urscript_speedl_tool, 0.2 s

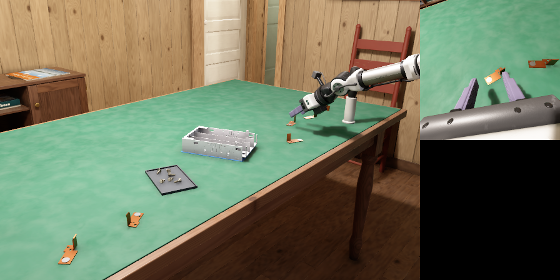R 327 408 1386, -47 62 63, 80 -2 60, 49. Base. Camera 1224, 0 35 94, 100 0 0

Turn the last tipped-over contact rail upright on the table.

speedl(in_tool([0.015, 0.002, -0.017, 0.00, 0.00, 0.00]), a=5)
rq_move(141)
set_base([0.000, 0.000, 0.00])
